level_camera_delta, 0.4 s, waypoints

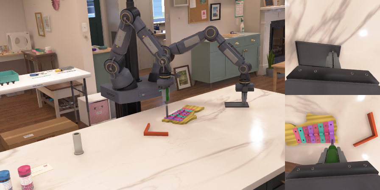R 103 534 1732, 0 100 0, -58 0 -82, 29. L 624 653 1934, -1 100 -1, 99 0 -17, 3. Base. Camera 1434, -2 28 96, 100 7 0

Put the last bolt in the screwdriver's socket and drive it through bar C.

R505480500500500500471 L470470490505470501497 B500500500
